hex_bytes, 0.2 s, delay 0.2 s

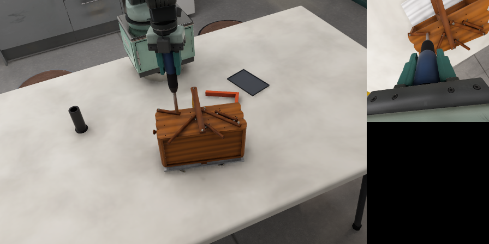R -82 591 811, 2 100 -6, 99 -3 -14, 35. Camera 920, -5 70 71, 100 8 0

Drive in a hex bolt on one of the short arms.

7F980680080F7EE972FEB
